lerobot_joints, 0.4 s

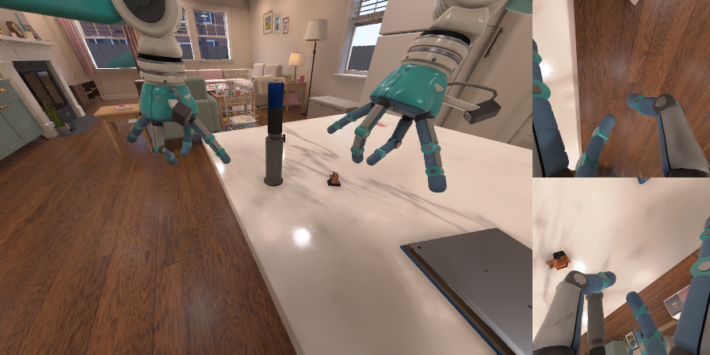R joints 74 52 -71 102 100 -72 -56, 435 -133 122, -13 32 -94, -44 83 34, 21, tips 0 -17 123, 96 0 108, 0 18 123, -96 0 109. L joints 76 49 -75 102 -101 90 -117, 461 202 100, 4 13 -99, -99 11 -2, 22, tips 0 18 124, 96 0 108, 0 -18 123, -96 0 109. Torso joints 405. Base. Camera 166 7 255, 83 7 -56, 8 -100 0
{"right_j1.pos": 73.7, "right_j2.pos": 52.2, "right_j3.pos": -70.7, "right_j4.pos": 102.0, "right_j5.pos": 99.9, "right_j6.pos": -72.2, "right_j7.pos": -56.3, "right_grip.pos": 17, "right_thumb_x.pos": 0.0, "right_thumb_y.pos": -17.3, "right_thumb_z.pos": 122.6, "right_index_x.pos": 96.2, "right_index_y.pos": 0.0, "right_index_z.pos": 108.5, "right_middle_x.pos": 0.0, "right_middle_y.pos": 17.6, "right_middle_z.pos": 123.0, "right_ring_x.pos": -95.8, "right_ring_y.pos": 0.0, "right_ring_z.pos": 108.6, "left_j1.pos": 76.1, "left_j2.pos": 48.8, "left_j3.pos": -74.8, "left_j4.pos": 102.4, "left_j5.pos": -100.7, "left_j6.pos": 89.7, "left_j7.pos": -117.1, "left_grip.pos": 18, "left_thumb_x.pos": 0.0, "left_thumb_y.pos": 17.5, "left_thumb_z.pos": 123.5, "left_index_x.pos": 96.2, "left_index_y.pos": 0.0, "left_index_z.pos": 108.3, "left_middle_x.pos": 0.0, "left_middle_y.pos": -18.0, "left_middle_z.pos": 123.3, "left_ring_x.pos": -95.9, "left_ring_y.pos": 0.0, "left_ring_z.pos": 108.7, "t1.pos": 404.5, "forward.pos": 0.0, "left.pos": 0.0, "turn_left.pos": 0.0}

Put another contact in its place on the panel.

{"right_j1.pos": 81.9, "right_j2.pos": 42.3, "right_j3.pos": -79.3, "right_j4.pos": 85.6, "right_j5.pos": 98.5, "right_j6.pos": -83.2, "right_j7.pos": -32.4, "right_grip.pos": 18, "right_thumb_x.pos": 0.0, "right_thumb_y.pos": -17.6, "right_thumb_z.pos": 123.6, "right_index_x.pos": 96.5, "right_index_y.pos": 0.0, "right_index_z.pos": 108.5, "right_middle_x.pos": 0.0, "right_middle_y.pos": 17.3, "right_middle_z.pos": 123.1, "right_ring_x.pos": -96.1, "right_ring_y.pos": 0.0, "right_ring_z.pos": 108.3, "left_j1.pos": 76.1, "left_j2.pos": 48.7, "left_j3.pos": -74.9, "left_j4.pos": 102.4, "left_j5.pos": -100.7, "left_j6.pos": 89.6, "left_j7.pos": -117.2, "left_grip.pos": 18, "left_thumb_x.pos": 0.0, "left_thumb_y.pos": 17.6, "left_thumb_z.pos": 123.5, "left_index_x.pos": 96.2, "left_index_y.pos": 0.0, "left_index_z.pos": 108.3, "left_middle_x.pos": 0.0, "left_middle_y.pos": -18.1, "left_middle_z.pos": 123.2, "left_ring_x.pos": -95.7, "left_ring_y.pos": 0.0, "left_ring_z.pos": 108.8, "t1.pos": 405.5, "forward.pos": -0.2, "left.pos": 0.0, "turn_left.pos": 0.0}
